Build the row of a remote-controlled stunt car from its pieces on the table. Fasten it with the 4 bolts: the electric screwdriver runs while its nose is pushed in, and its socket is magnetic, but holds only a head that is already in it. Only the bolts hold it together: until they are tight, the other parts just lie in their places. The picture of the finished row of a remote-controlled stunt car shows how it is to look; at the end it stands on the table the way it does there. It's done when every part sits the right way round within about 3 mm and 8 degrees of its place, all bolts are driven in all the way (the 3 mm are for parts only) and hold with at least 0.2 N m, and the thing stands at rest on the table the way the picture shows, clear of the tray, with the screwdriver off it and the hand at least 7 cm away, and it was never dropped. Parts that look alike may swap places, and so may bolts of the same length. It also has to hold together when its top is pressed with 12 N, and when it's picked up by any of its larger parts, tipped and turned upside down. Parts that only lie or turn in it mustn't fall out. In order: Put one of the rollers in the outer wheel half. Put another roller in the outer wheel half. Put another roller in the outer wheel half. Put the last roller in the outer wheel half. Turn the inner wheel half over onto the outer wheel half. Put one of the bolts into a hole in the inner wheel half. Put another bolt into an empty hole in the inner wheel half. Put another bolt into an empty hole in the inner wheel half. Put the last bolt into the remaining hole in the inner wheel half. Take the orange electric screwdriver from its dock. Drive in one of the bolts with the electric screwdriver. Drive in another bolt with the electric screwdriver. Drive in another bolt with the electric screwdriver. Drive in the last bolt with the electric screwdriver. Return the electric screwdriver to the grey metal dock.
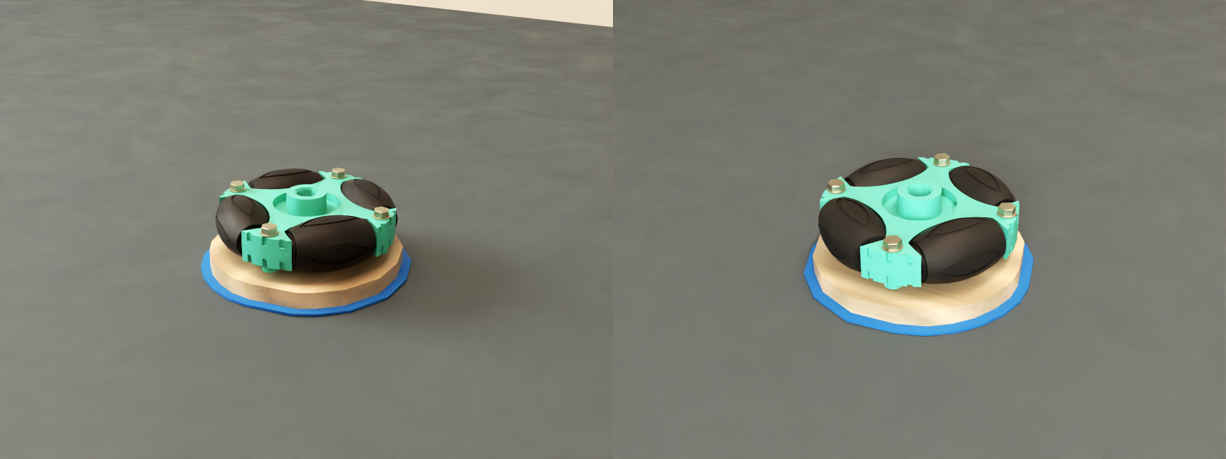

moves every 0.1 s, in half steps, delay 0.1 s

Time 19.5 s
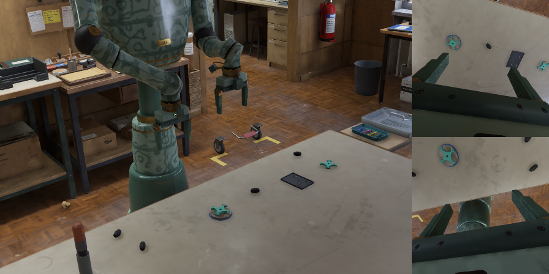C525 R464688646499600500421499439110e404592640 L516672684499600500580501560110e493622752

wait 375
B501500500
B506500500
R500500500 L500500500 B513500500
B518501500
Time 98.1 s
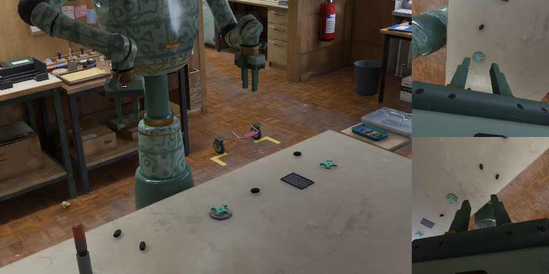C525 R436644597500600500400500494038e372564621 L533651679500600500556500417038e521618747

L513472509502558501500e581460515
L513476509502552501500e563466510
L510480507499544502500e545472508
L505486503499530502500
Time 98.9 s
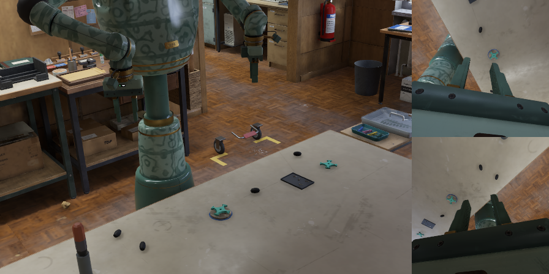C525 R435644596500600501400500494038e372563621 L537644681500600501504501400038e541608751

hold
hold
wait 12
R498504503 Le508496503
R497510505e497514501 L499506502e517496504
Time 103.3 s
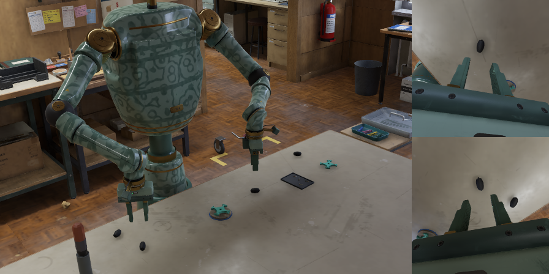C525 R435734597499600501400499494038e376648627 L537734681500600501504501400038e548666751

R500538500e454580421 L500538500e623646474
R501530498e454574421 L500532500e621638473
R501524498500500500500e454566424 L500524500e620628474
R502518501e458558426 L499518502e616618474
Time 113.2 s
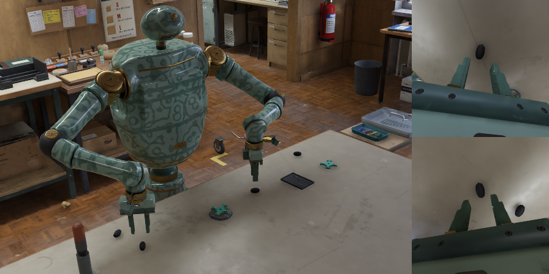C525 R435744596499600501400499494038e369670619 L537744681500600501504501400038e564690748

L502544501
L504554501
L506552502
L502536501
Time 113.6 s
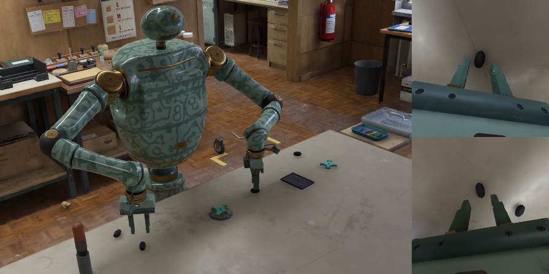C525 R435744596499600501400499494038e369670619 L538755681500600501504501400038e561694749

L500520500
R499498502 L500510500
L500504500
L497500501
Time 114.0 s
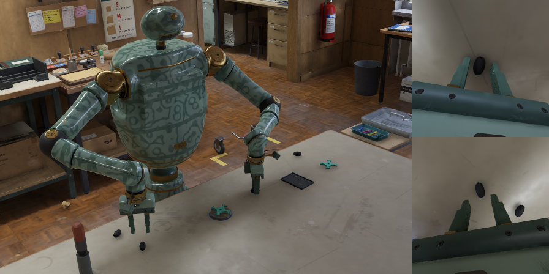C525 R435744597499600501400499494038e369670619 L539759681500600501504501400038e559696749

hold
L499500502
L501500503500500500478
hold
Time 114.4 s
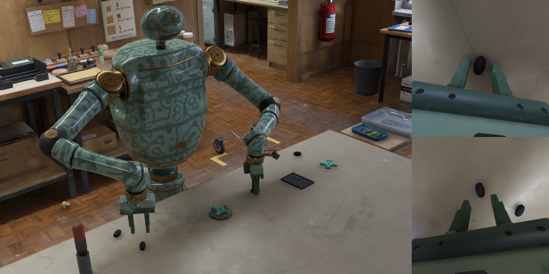C525 R435744597499600501400499494038e369670619 L538759681500600501504501400038e559697750

L500498500
hold
hold
L500500500500500500496
hold
hold
L499498502
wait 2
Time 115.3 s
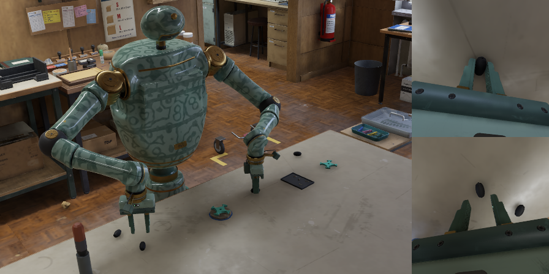C525 R435744597499600501400499494038e369670619 L538759681500600501504501400020e559697750

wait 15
L500494500
L497486501
L492476497497498501500
L487466491494498498500
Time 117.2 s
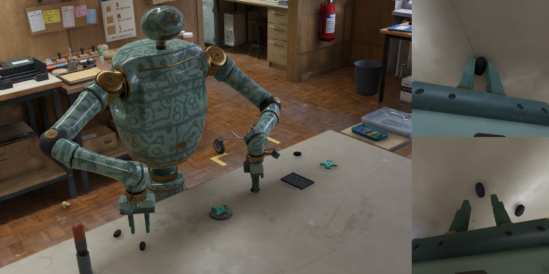C525 R435744597499600501400499494038e369670619 L538758681500600501504501400020e559696750

L471466476489494498500
L452474464485492497500
L438482452481490497500
L427488444476486496500
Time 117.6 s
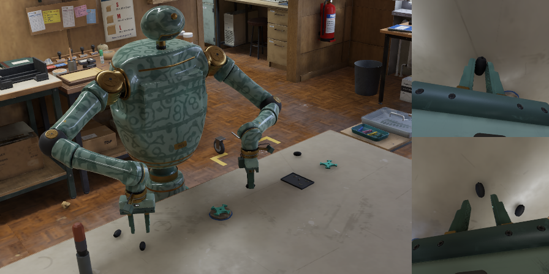C525 R435744597499600501400499494038e369670619 L532751676502600493508493401020e559696747

L417492438473486497500e450538460
L412492434473486497500
L417494438473486497500
L427496444475488498500
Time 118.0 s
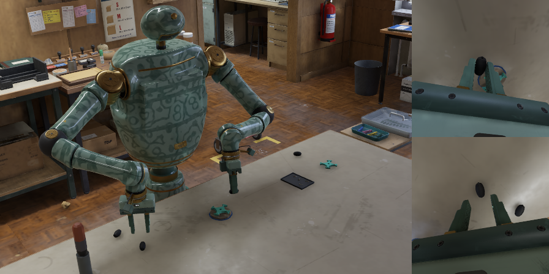C525 R435744597499600501400499494038e369670619 L514749663506597475518475405020e549703737

L445502456481492499500
L462510470486494500500
L479514484
L492516494
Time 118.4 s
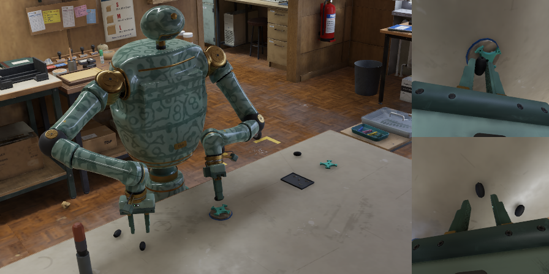C525 R435744597499600501400499494038e369670619 L501750653509592462525461411020e539708731

L497512501
L501508503
L501506503
L502504501
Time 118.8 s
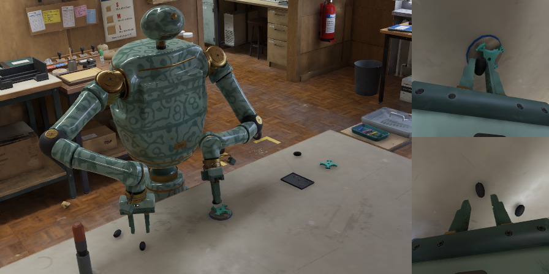C525 R435744597499600501400499494038e369670619 L500753652509592461525460412020e538709731

L502502501
L502502501
hold
hold
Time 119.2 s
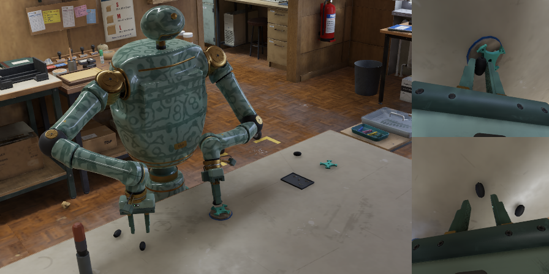C525 R435744597499600501400499494038e369670619 L500753652509592461525460412020e538709731

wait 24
L500500500
L502502501499500497500
L502504501499502497500
L503506499499502497500
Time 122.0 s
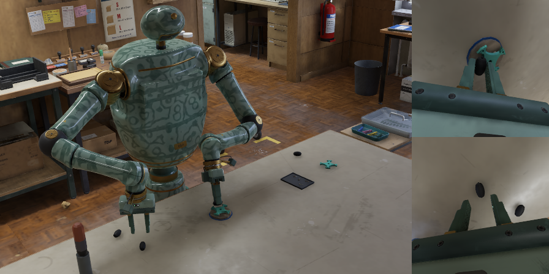C525 R435744597499600501400499494038e369670619 L501754652510592461524460412020e538709731

L504508501499502497500
L502506501501502498500
L500506500
L500506500
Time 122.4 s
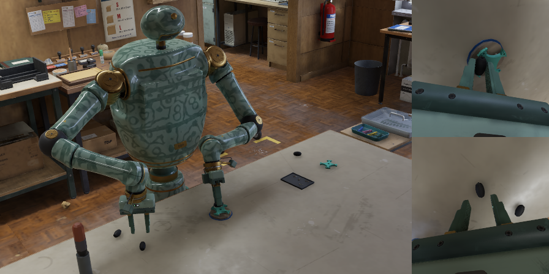C525 R435744597499600501400499494038e369670619 L501756652511592461522460411020e538709731

L500506500
L500506500
L499504502
hold
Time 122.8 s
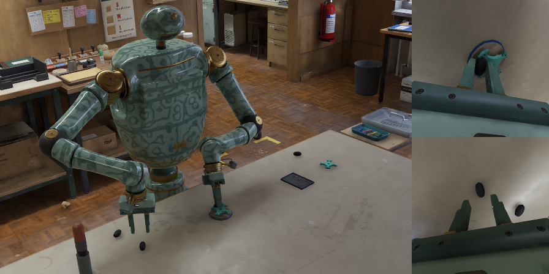C525 R435744597499600501400499494038e369670619 L501757652511592461522460411020e538709731

hold
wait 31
R500504500 L500502500500500500515
R499518502 L500502500500500500507
R499536504
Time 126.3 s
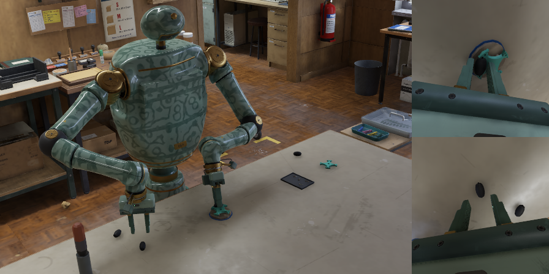C525 R435744597499600501400499494038e369670619 L501757652511591461522460411035e538709731

R499552504
R499558502498502499500
R499546502 L500492500
R499526502 L500482500
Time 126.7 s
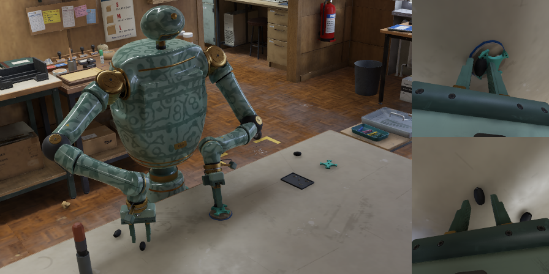C525 R435755597499600500400499495038e371675620 L501757652511591461522460411027e538709731

R500510500 L504472505
R502504501 L512466515503500499511
R502502501 L526470529504502501500
L542478545504502501500
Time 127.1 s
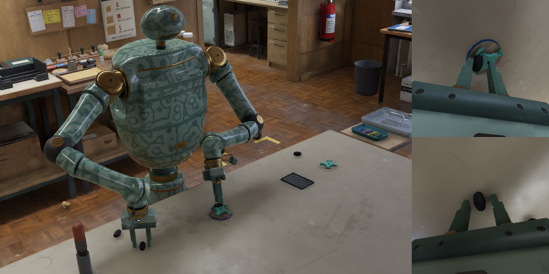C525 R435759597500600500400500495038e372677620 L503751654511592462522461411038e542707733

R500500500 L556488564507502500500
R500500500500500500478 L563492578509504501500
L566496585509504501500
L570498587512504501500
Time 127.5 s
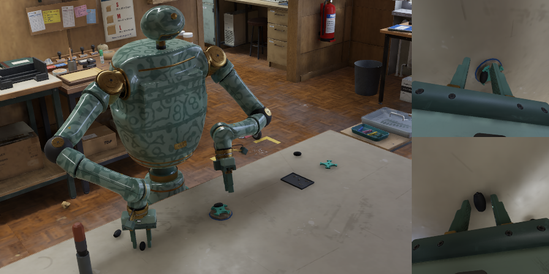C525 R435759597500600500400500495033e372677620 L514748666510593466520464409038e550704744

L572502584512504501500
L571504581511502502500
R500498500500500500496 L571504585511502502500
L571502588509504501500
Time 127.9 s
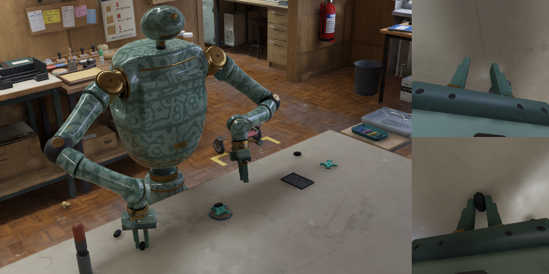C525 R435759597500600500400500495020e372677620 L530748685508596473518471406038e561695763

L571500588509504501500
L569496584511504502500
L568498579511504502500
L568500574509504501500
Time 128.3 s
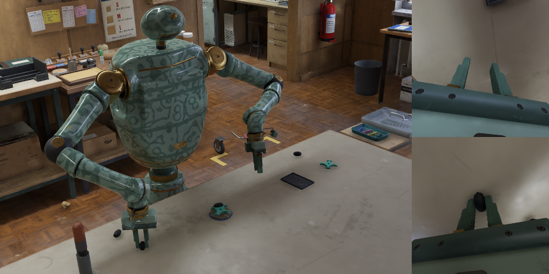C525 R435759597500600500400500495020e372677620 L545748704506598479516478404038e566680782

L568502574509504501500
L567500576511504502500
R500500500 L567496580511504502500
L565496584509504501500
